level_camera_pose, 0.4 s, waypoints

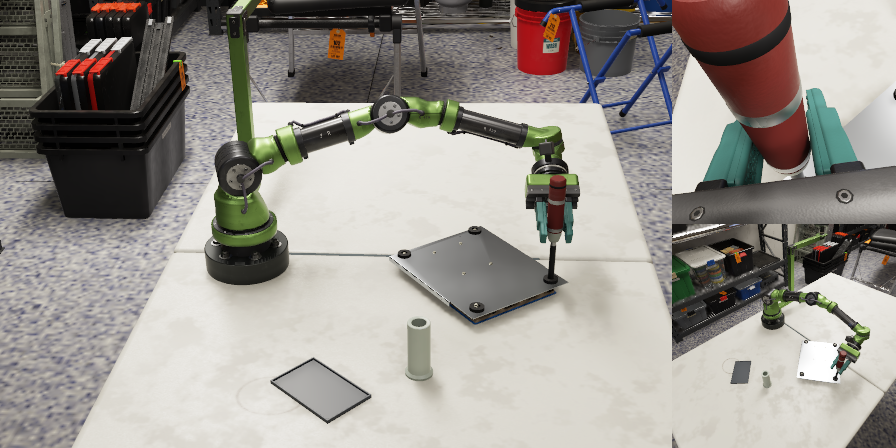R 363 880 1583, -7 44 -90, -100 0 7, 34. Camera 1019, -2 47 88, 100 4 0
R591720646493544410400500507034

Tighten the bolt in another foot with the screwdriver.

R591721646493544410400500507000
